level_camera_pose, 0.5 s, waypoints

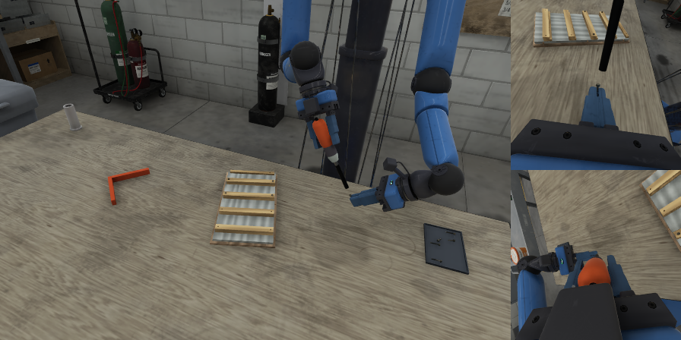R 186 429 733, 26 82 -50, -79 48 37, 39. L 280 586 687, -73 59 35, 43 0 90, 2. Base. Camera 665, 0 58 82, 100 -1 0
R546607433526582450421548537039 L570647422427559535543500590002 B500500500

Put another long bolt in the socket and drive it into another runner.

R547609433526582450421548537001 L570647422427559535543500590000
